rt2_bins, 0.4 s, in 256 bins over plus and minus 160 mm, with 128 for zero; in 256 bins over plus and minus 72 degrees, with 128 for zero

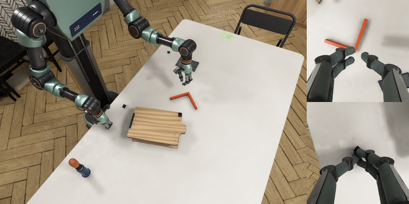R 341 -286 25, 7 7 -100, 100 1 7, 0, tips 0 -7 145, 12 5 147, -12 4 146. L 619 146 146, 3 -9 -100, -91 40 -6, 12, tips 0 15 146, 12 -14 146, -12 -14 147. Base. Camera 913 -584 1088, -33 45 -83, 85 52 -5

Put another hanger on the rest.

0 128 128 146 128 128 128 255 128 128 128 128 128 128 128 128 128 128 128 128 128 128 128 232 128 128 128 128 128 128 128 128 128 128 128 128
